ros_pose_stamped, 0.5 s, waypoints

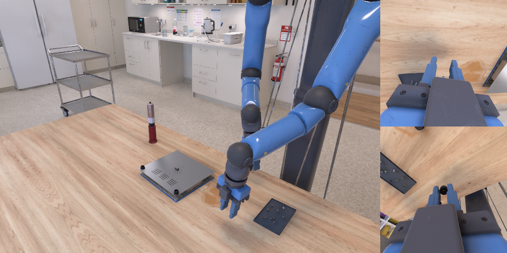R 277 -2 85, 0 21 -98, -36 -91 -19, 18. L 538 101 81, 0 -11 -99, 0 -99 11, 31. Base. Camera 1034 516 694, -56 -70 -44, -78 63 0
right_pose: {position: {x: 0.2765, y: -0.0018, z: 0.0849}, orientation: {x: -0.977, y: 0.184, z: 0.022, w: 0.103}}
right_gripper: {position: 0.0181}
left_pose: {position: {x: 0.5380, y: 0.1013, z: 0.0810}, orientation: {x: 0.998, y: -0.001, z: -0.002, w: 0.055}}
left_gripper: {position: 0.0310}
base: {forward: 0.0000, left: 0.0000, turn_left: 0.000}

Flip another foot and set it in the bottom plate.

right_pose: {position: {x: 0.3363, y: -0.0004, z: 0.1158}, orientation: {x: -0.901, y: 0.084, z: 0.038, w: 0.423}}
right_gripper: {position: 0.0000}
left_pose: {position: {x: 0.4776, y: 0.0817, z: 0.1079}, orientation: {x: 0.937, y: 0.000, z: -0.004, w: 0.348}}
left_gripper: {position: 0.0639}
base: {forward: 0.0000, left: -0.0001, turn_left: 0.000}
